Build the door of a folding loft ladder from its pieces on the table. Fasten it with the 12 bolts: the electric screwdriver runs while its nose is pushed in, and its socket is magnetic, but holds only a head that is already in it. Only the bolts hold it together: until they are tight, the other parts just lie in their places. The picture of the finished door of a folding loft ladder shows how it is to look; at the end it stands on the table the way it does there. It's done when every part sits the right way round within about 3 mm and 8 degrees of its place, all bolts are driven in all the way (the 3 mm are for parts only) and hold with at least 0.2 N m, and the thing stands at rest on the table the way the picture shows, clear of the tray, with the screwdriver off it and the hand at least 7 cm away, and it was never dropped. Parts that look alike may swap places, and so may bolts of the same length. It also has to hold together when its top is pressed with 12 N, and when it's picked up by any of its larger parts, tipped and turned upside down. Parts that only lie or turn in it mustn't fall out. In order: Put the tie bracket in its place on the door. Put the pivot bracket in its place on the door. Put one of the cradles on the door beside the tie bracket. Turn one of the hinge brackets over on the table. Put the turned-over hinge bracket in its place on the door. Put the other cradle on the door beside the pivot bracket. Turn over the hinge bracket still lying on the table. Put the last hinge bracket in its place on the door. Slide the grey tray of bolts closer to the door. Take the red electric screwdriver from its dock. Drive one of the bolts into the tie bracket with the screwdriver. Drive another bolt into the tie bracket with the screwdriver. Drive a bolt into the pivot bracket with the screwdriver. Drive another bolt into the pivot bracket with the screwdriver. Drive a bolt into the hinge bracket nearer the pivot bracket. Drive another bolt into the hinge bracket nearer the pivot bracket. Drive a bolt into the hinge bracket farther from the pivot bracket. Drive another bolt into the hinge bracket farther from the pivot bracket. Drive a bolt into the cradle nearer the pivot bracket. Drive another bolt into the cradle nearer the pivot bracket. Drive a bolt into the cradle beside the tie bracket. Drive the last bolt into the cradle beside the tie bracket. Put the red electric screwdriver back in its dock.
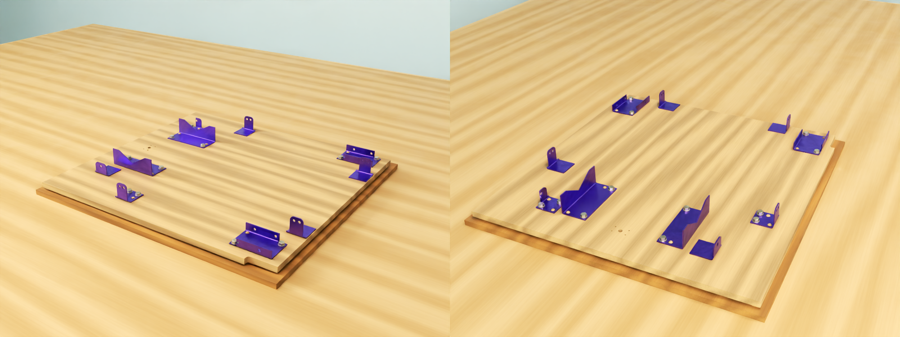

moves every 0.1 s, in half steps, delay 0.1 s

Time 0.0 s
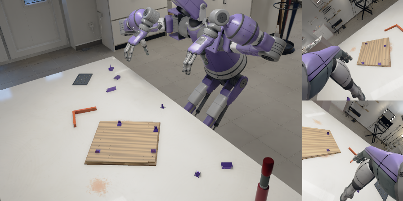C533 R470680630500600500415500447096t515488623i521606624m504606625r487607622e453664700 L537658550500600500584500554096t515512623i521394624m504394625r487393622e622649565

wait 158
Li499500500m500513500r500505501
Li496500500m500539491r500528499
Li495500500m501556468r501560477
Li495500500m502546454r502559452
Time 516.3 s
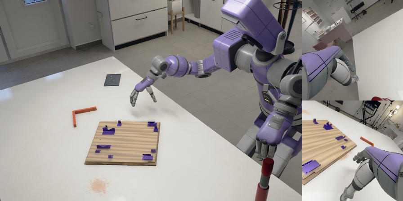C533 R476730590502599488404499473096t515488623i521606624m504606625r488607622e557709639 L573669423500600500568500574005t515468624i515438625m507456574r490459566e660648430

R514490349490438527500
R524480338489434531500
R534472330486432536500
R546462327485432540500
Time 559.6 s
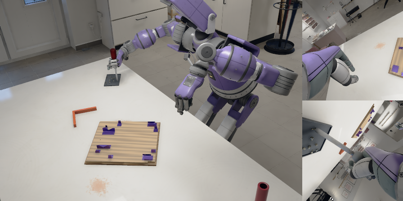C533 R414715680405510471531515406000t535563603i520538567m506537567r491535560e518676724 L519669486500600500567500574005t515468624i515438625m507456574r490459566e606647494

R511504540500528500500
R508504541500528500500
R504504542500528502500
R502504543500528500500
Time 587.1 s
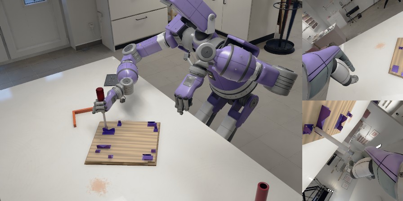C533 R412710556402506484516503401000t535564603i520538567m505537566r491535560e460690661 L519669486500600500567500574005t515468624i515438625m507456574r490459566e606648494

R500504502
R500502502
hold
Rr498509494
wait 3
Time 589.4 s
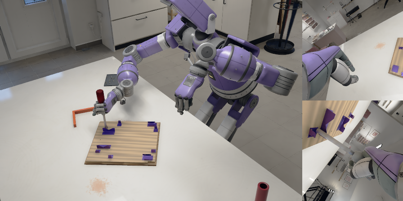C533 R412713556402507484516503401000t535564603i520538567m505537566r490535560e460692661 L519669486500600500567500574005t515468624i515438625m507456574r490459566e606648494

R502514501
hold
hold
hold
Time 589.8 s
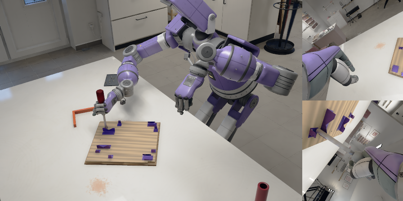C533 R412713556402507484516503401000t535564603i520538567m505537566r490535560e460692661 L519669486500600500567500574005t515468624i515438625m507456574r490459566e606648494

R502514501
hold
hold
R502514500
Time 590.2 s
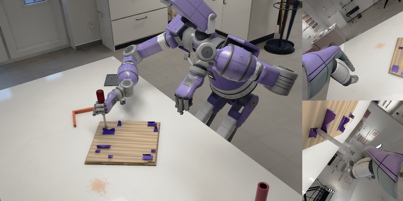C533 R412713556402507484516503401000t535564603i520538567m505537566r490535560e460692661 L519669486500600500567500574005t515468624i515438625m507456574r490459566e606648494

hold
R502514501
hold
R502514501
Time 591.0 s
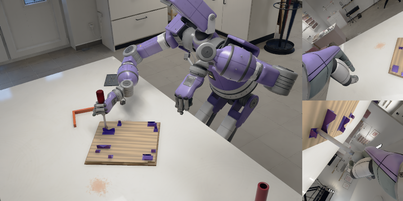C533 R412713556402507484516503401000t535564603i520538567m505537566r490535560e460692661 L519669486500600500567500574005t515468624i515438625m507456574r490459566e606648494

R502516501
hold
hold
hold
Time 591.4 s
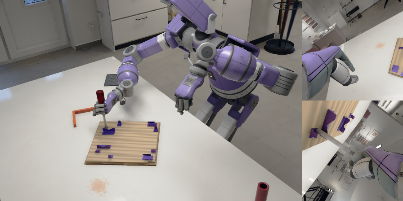C533 R412714556402507484516503401000t535564602i520538567m505538567r490535560e461692661 L519669486499600500567500574005t515468624i515438625m507456574r490459566e606648494

hold
hold
Re594642497
hold
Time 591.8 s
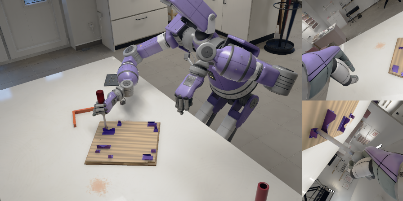C533 R412713556402507484516503401000t535564602i520538567m505538567r490535560e461692661 L519669486500600500567500574005t515468624i515438625m507456574r490459566e606648494

Ri501507491
Rm501508493r500509493
hold
hold
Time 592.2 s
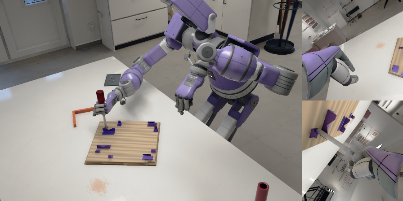C533 R412714556402507484516503401000t535564603i520538567m506537566r491535560e471709660 L519669486499600500567500574005t515468624i515438625m507456574r490459566e606647494

R502516501
hold
hold
hold
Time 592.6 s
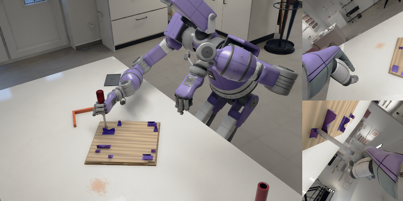C533 R412714556402507484516503401000t535564603i520538567m506537566r491535560e471709660 L519669486500600500567500574005t515468624i515438625m507456574r490459566e606647494

Rm500508494
Rr499509494
hold
hold
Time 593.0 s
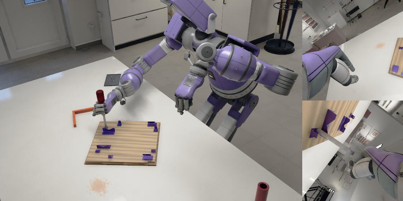C533 R412714556402507484516503401000t535564603i520538567m506538566r491535560e471709660 L519669486500600500567500574005t515468624i515438625m507456574r490459566e606647494

hold
hold
Rm499508493
hold
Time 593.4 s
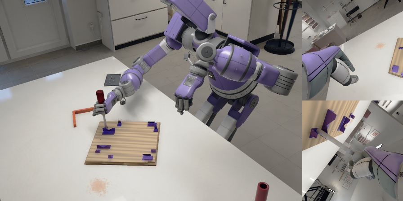C533 R412714556402507484516503401000t535564603i520538567m506538566r491535560e471709660 L519669486500600500567500574005t515468624i515438625m507456574r490459566e606647494

hold
hold
hold
hold
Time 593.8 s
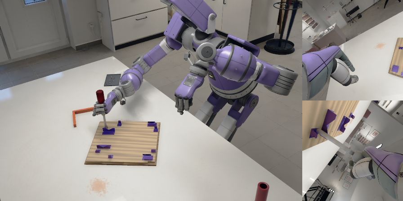C533 R412714556402507484516503401000t535564603i520538567m505537566r490535560e472709660 L519669486500600500567500574005t515468624i515438625m507456574r490459566e606647494

hold
hold
Rr499509493
Rm501508494
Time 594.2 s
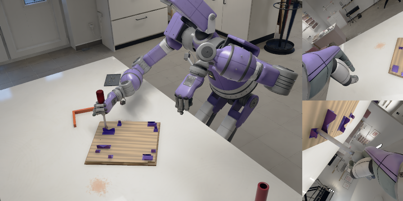C533 R412714556402507484516503401000t535564603i520538567m505537566r490535560e472709660 L519669486500600500567500574005t515468624i515438625m507456574r490459566e606647494

hold
hold
hold
hold
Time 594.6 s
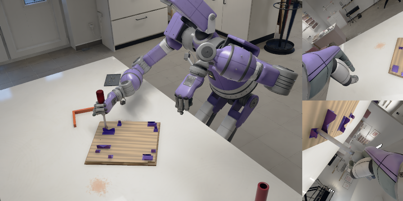C533 R412714556402507484516503401000t535564603i520538567m506537566r490535560e471709660 L519669486500600500567500574005t515468624i515438625m507456574r490459566e606647494

Rr499509494
hold
hold
Rm500508494
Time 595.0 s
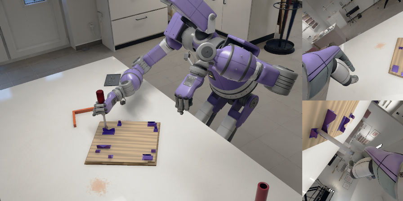C533 R412714556402507484516503401000t535564603i520538567m506538566r490535560e471709660 L519669486500600500567500574005t515468624i515438625m507456574r490459566e606647494

hold
hold
R502514501
R502482501m499508493
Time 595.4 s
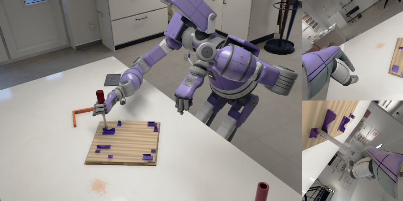C533 R412714556402507484516503401000t535564603i520538567m506538566r490535560e472709660 L519669486500600500567500574005t515468624i515438625m507456574r490459566e606647494

R500438502i501506490
R500428500
R502450500
R502478500
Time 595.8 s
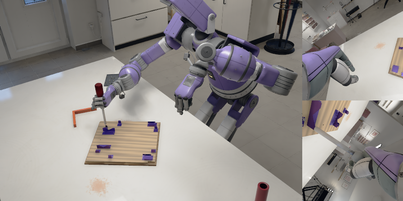C533 R412703557401507484516504401000t535564603i520538567m505537566r490535560e468705661 L519669486500600500567500574005t515468624i515438625m507456574r490459566e606647494

R500484500m500508494
R500488500
hold
Ri500507491
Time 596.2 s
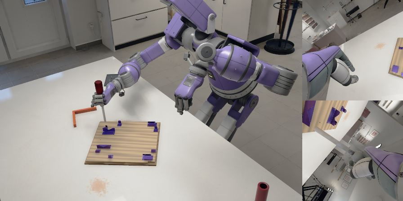C533 R412700557401506484516504401000t535564603i520538567m505537566r490535560e467703661 L519669486500600500567500574005t515468624i515438625m507456574r490459566e606647494

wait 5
R495496505498500499500m501508494
R483490516496500501500
R466480539493500504500
R448472568489498507500e513498557
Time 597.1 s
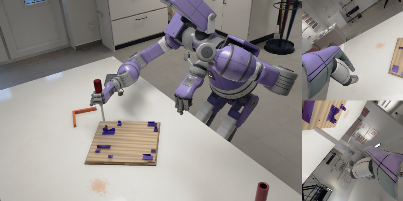C533 R410699559401505484516502401000t535564603i520538567m506537566r490535560e467703662 L519669486500600500567500574005t515468624i515438625m507456574r490459566e606647494

R439468600486498509500i501507492
R438470621484498512500
R448474623484498512500
R464486611488496509500m499508494e543502570
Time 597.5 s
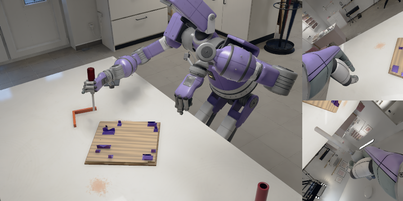C533 R397693580402496482518494402000t535564603i520538567m506538566r490535560e471702677 L519669486499600500567500574005t515468624i515438625m507456574r490459566e606647494

R477492596489496507500r500509493
R483494584489498507500
R487496575491498506500
R492500570493498504500
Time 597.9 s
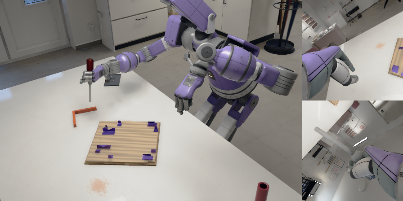C533 R393690600403489480522487403000t535564603i520538567m505538567r491535560e480704689 L519669486499600500567500574005t515468624i515438625m507456574r490459566e606647494

R496500561493500504500r499509493
R496500554493500504500e537534500
R498502544m500507493
R499502529498500500500
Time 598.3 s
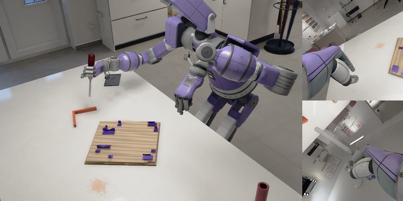C533 R392690612404485479524483404000t535564603i520538567m505538567r491535560e489709692 L519669486500600500567500574005t515468624i515438625m507456574r490459566e606647494

R499500515498500500500
hold
R500500500
Rm500508494
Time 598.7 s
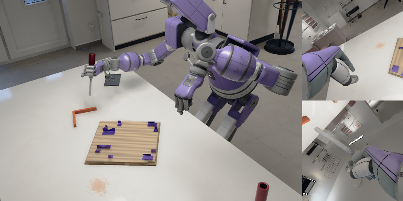C533 R392691615404484479524483405000t535564603i520538567m505537566r491535560e491712692 L519669486500600500567500574005t515468624i515438625m507456574r490459566e606647494

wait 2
R500500502
R500500510501500498500
R502500526507498496500
R503500547513498493500
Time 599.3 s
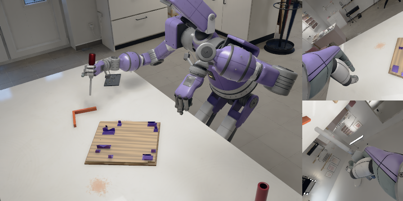C533 R392691616404484479524483404000t535564603i520538567m506537566r491535560e492711692 L519669486500600500567500574005t515468624i515438625m507456574r490459566e606647494

R506502560517496492500r498509494e516460550
R508504572519494492500
R510508580522494491500e526458549
R514508585526492488500e528458549
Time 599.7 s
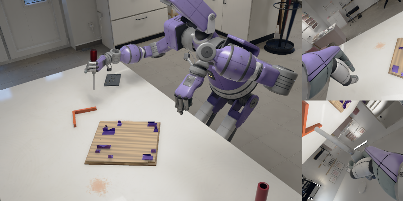C533 R393692630404492474527494404000t535564603i520538567m506537566r490535560e495704702 L519669486500600500567500574005t515468624i515438625m507456574r490459566e606647494

R517508592528492487500
R521510598530492489500e535472535
R527512607532494488500r500509493e537484526
R531512608532496488500e538488522
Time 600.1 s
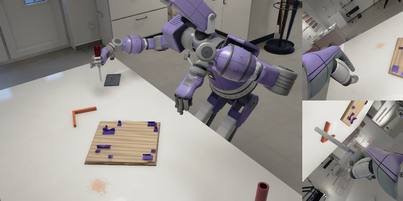C533 R397694649406504467533512406000t535564603i520538567m506537566r490535560e502697711 L519669486499600500567500574005t515468624i515438625m507456574r490459566e606647494

R534510609534496488500
R534506603530498489500e531484519
R531504591526502490500
R527502574521504491500
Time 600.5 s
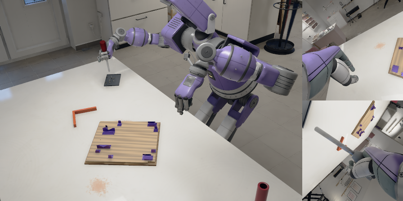C533 R405697671407518468536530412000t535564603i520538567m506537566r491535560e509694715 L519669486500600500567500574005t515468624i515438625m507456574r490459566e606647494

R520498553515502494500
R512498532509502496500i501506491
R505500513
R501500504
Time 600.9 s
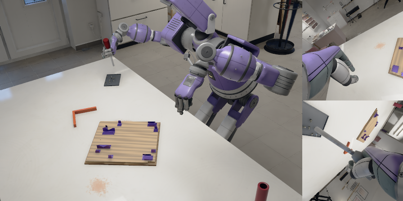C533 R408697680407524471536537414000t535564603i520538567m506537566r491535560e513692717 L519669486500600500567500574005t515468624i515438625m507456574r490459566e606647494

Rr499509494
hold
Rm499508494
R500502500
R500516500
R500532500
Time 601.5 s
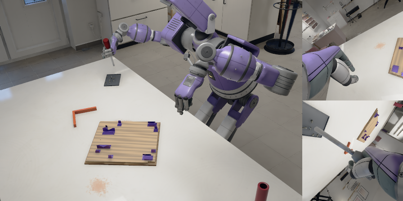C533 R408698680407524471536537414000t535564603i520538567m505538566r490535560e513692718 L519669486500600500567500574005t515468624i515438625m507456574r490459566e606647494

R500552502i500507491
R501564504
R501566504
R500556502m500508493
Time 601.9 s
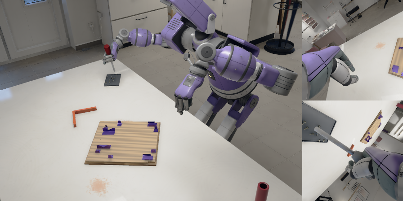C533 R408709681407524471536537414000t535564603i520538567m505538567r490536560e515695716 L519669486500600500567500574005t515468624i515438625m507456574r490459566e606647494

R502536500r499509493
R501518498
hold
R500500500
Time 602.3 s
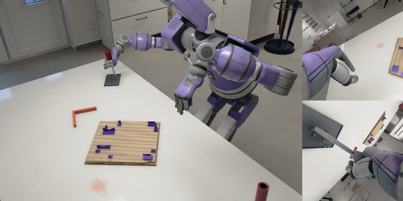C533 R408716681407524471536537414000t535564603i520538567m505537566r490535560e516699715 L519669486500600500567500574005t515468624i515438625m507456574r490459566e606647494

Rm501508494e499508494
hold
hold
hold
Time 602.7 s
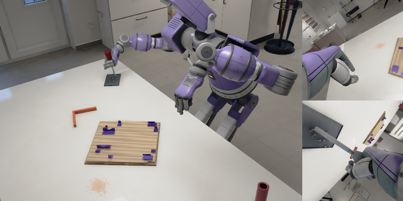C533 R408716681407524472536537414000t535564603i520538567m506538566r490535560e515700714 L519669486500600500567500574005t515468624i515438625m507456574r490459566e606647494

hold
hold
hold
Ri501507491m499508493
hold
hold
hold
hold
hold
hold
hold
Rm500508494
Rr500509493
hold
hold
hold
hold
hold
Rr499509493
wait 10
R502498501496500501500m501508493
R504496507491500504500
R506494515485500506500
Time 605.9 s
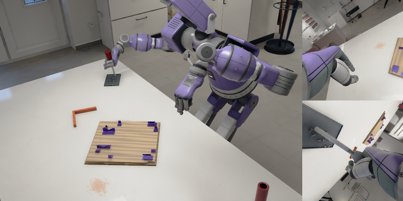C533 R408716681407523471536536414000t535564603i520538567m506537566r491535560e516700714 L519669486500600500567500574005t515468624i515438625m507456574r490459566e606647494

R507492521479498507500r498509494
R510492524478498509500
R509492522476498510500m499508494
R508492525476498510500
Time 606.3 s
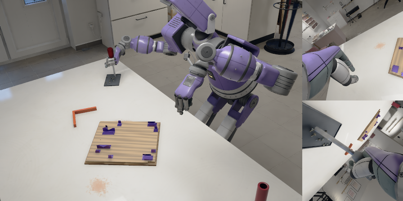C533 R410714685406512468534525410000t535564603i520538567m506537566r490535560e517705711 L519669486500600500567500574005t515468624i515438625m507456574r490459566e606647494

R506490525476498510500
R505494523479500509500
R504498516485500506500r500509493
R502502510491500504500
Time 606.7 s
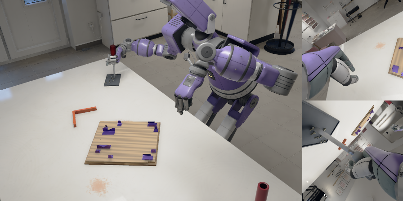C533 R411713690406500466534512407000t535564603i520538567m505538566r490535560e516709707 L519669486500600500567500574005t515468624i515438625m507456574r490459566e606647494

R501506504
R501508504
R500506508
R498504517
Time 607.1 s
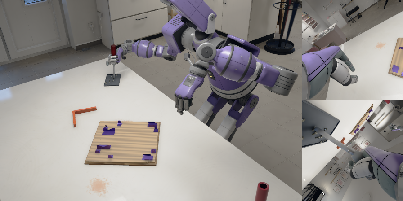C533 R412713691406497465534510407000t535564603i520538567m505537566r490535560e516710706 L519669486500600500567500574005t515468624i515438625m507456574r490459566e606647494

R495504524500502498500r499509494
R492504528
R490504529500502500500
R488504527
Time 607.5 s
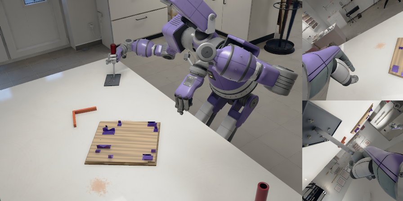C533 R410713696406498466533509406000t535564603i520538567m505538566r490535560e514709707 L519669486500600500567500574005t515468624i515438625m507456574r490459566e606647494

R482504527502502500500
R479504523502504500500
R476504520
R475504516
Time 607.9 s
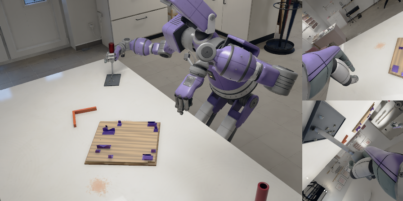C533 R407713701405498468532510406000t535564603i520538567m505538566r490535560e509706708 L519669486500600500567500574005t515468624i515438625m507456574r490459566e606647494

R476504512
R479502507
R482502502
R484502502500502502500
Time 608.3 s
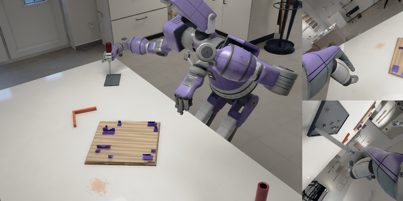C533 R402713703405498468532510406000t535564603i520538567m505538566r490535560e503703708 L519669486500600500567500574005t515468624i515438625m507456574r490459566e606647494

R488504501
R490502500
R494500499
R500496500
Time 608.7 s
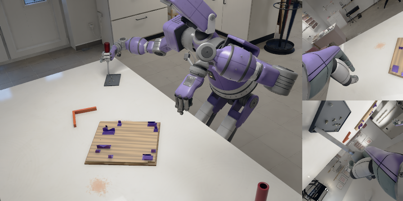C533 R400713703405498469531510405000t535564603i520538567m505538566r490535560e501702707 L519669486500600500567500574005t515468624i515438625m507456574r490459566e606647494

R505492497503496503500
R516490490506488509500
R534492480513474520500
R549496472521462528500m501508493
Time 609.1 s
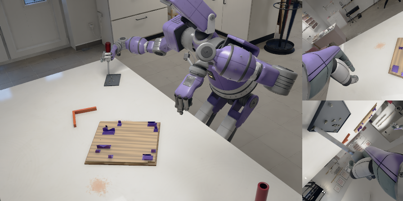C533 R402712702407495463536514408000t535564603i520538567m505538566r490535560e501702707 L519669486500600500567500574005t515468624i515438625m507456574r490459566e606647494

R554500469524456531500
R556504467528454531500
R556514467532456530500
R556520467535456529500m500508494
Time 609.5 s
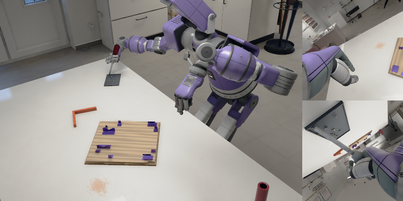C533 R414713694425485436555540427000t535564603i520538567m506537566r490535560e500700708 L519669486500600500567500574005t515468624i515438625m507456574r490459566e606647494

R554522469537458528500e514484517
R547522471536464524500m499508494e520478522
R534522478529472518500e518476523
R523518484523480511500
